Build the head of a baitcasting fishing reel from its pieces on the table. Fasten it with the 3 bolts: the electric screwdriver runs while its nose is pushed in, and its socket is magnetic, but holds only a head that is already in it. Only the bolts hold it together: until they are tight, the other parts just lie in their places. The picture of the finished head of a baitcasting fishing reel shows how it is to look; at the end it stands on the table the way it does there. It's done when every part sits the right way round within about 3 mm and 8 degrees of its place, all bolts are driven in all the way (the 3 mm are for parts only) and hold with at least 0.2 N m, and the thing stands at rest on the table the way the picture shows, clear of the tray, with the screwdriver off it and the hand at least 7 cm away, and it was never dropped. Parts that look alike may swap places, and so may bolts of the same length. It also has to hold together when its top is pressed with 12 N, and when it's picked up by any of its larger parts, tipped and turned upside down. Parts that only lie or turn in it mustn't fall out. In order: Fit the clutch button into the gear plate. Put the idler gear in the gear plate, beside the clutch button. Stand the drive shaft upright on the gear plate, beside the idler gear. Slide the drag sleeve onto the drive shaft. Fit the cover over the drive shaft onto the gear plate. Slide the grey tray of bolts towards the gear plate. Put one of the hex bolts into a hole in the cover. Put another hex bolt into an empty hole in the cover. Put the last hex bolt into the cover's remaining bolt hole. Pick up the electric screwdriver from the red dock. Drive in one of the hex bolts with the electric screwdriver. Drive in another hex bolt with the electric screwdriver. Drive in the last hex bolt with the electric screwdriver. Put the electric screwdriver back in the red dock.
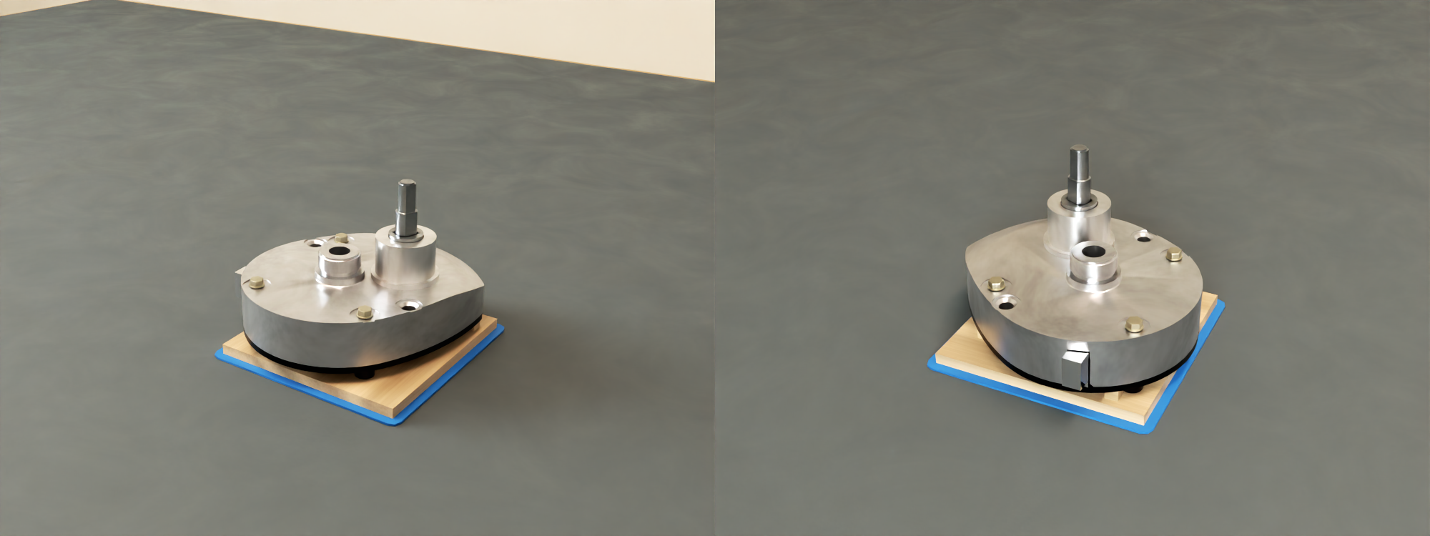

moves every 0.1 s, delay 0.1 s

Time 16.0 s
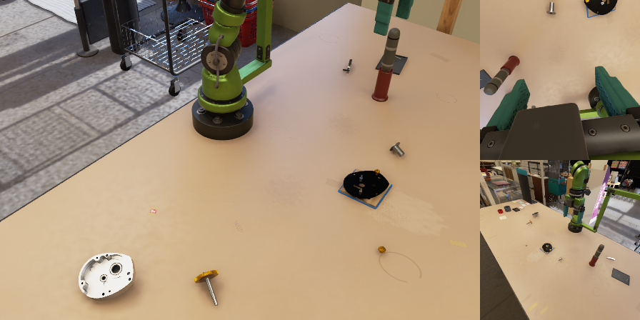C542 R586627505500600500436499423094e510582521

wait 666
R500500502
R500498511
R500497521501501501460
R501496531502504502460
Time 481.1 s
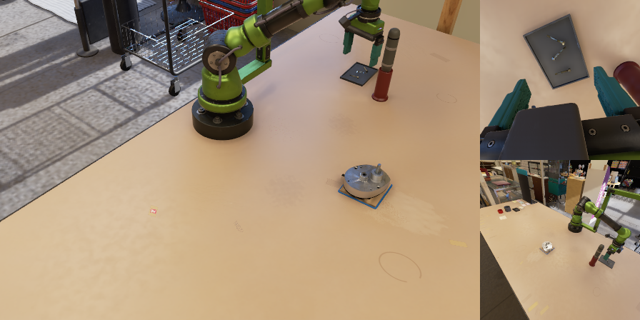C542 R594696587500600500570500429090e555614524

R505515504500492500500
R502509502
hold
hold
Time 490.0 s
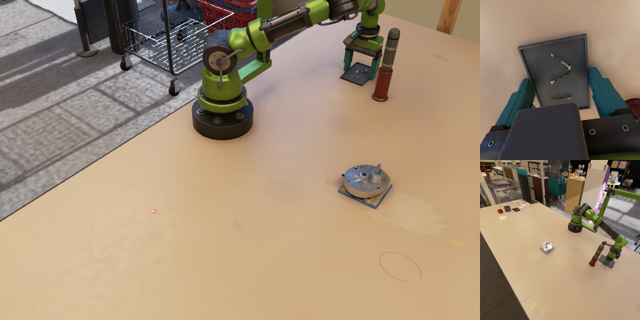C542 R596710588500600500580500440078e560623526

hold
hold
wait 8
R499499500
R499496500
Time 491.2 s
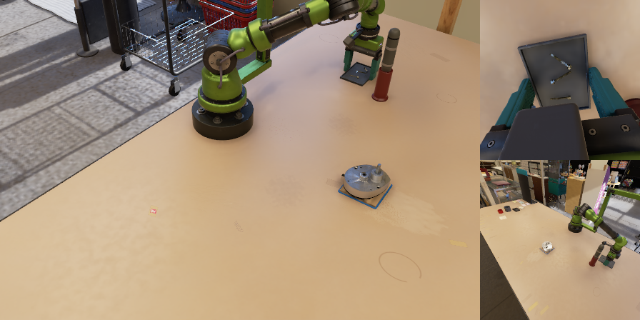C542 R596710588500600500580500440078e560622526

R499494499
R499492499500501500500
R497491498
R495489496500502499500
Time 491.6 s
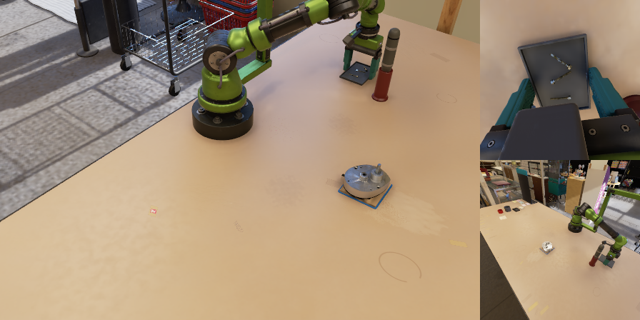C542 R595709588500600500580500440078e559622526

R492491494500503500500
R489494492500504500500
R487497489500506500500
R486497488500506500500
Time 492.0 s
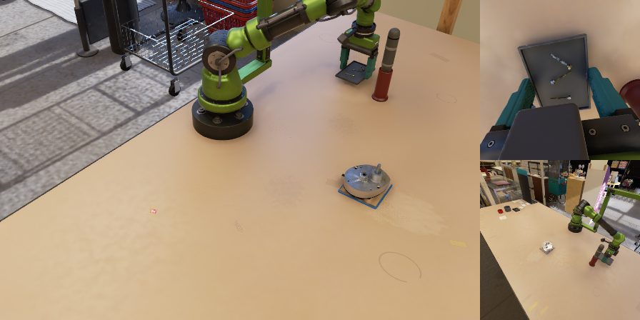C542 R591707584500600500576500435078e557618523

R484498486500507500500e494493485
R482498483500508500500
R482497481500508501500
R481497479500508501500
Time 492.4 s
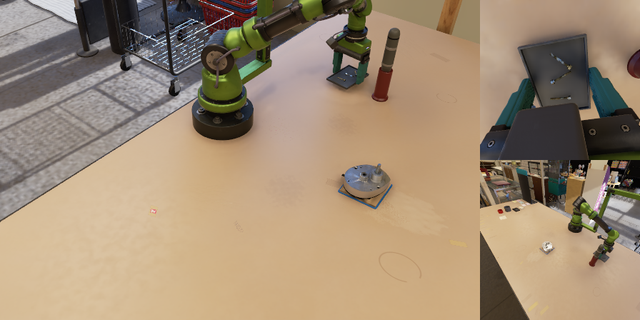C542 R584707577500600500568500427078e554614516

R481498477500509500500
R482499474499510500500
R484498472499510500500
R486497470500510500500
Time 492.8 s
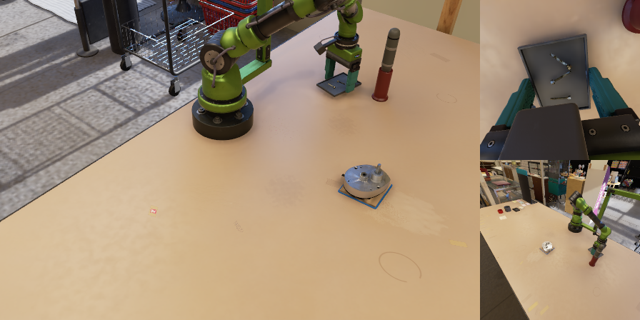C542 R576707567500600500557499418078e548608509

R489497469500511501500e483492478
R492497468500511501500
R494497467500510500500
R495498468500510500500
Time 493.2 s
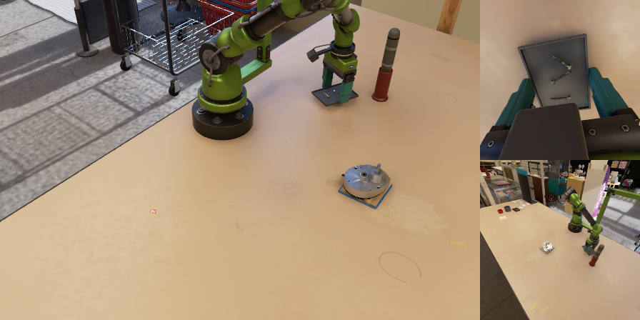C542 R571707553500600500543500410078e540604499

R497498468499510500500
R498497470499510500500
R499497471500509500500
R500498473500508500500
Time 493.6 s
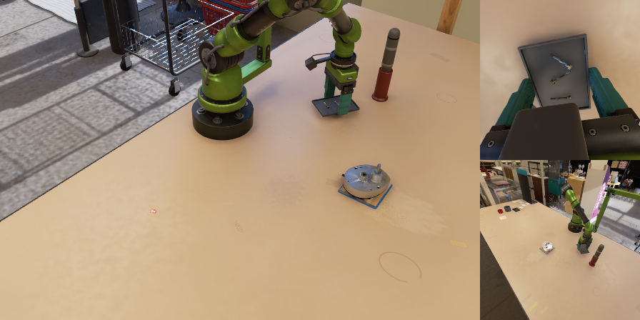C542 R570707539500600500529500404078e532601493

R501497474500508500500e488500487
R500497477500508500500
R500498480500507500500
R501499482500505500500
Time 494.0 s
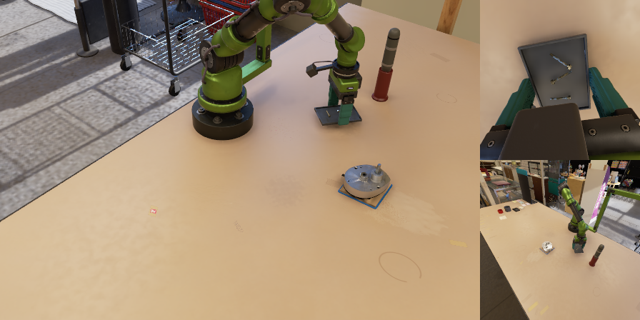C542 R570707528500600500517500401078e526600487

R501500484500504500500
R500501487500504500500
R500501491499503500500
R501501494499502500500
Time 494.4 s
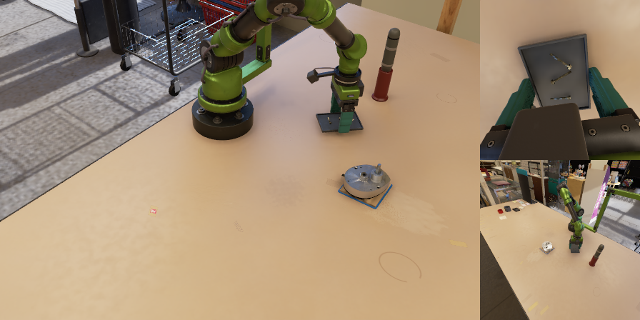C542 R570708522500600500511500401078e523600485

R501500497500501500500
hold
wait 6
R500498500
R500499500
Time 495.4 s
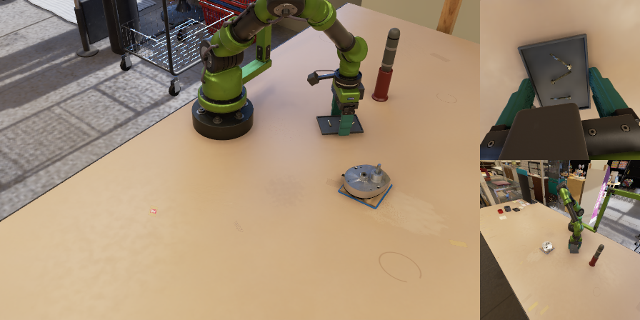C542 R570709520500600500509500400078e524600484

hold
R500499500
R500499500
R500499500
